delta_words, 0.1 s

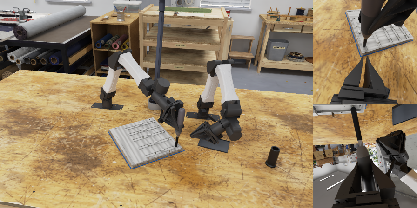R 120 658 958, 65 37 -66, 72 0 70, 31. L 185 709 968, -76 65 0, -1 0 100, 9. Camera 798, 1 49 87, 100 -2 0

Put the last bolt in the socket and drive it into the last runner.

R left 7 up 1 away 7 tipnear 3 tipright 3 close 4 L right 0
